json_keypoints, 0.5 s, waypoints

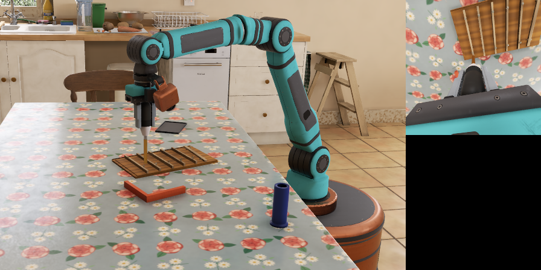R 884 -29 930, -1 1 -100, -99 13 1, 36. Base. Camera 1828 1266 1395, -64 -70 -30, -74 67 3
{"arm": {"points": [885.0, -30.0, 1049.7, 912.0, -33.2, 929.5, 856.3, -25.6, 929.9]}, "base": [0.0, 0.0, 0.000]}

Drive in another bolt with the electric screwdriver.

{"arm": {"points": [884.0, -42.2, 1043.0, 906.0, -44.6, 922.8, 860.1, -38.4, 923.2]}}
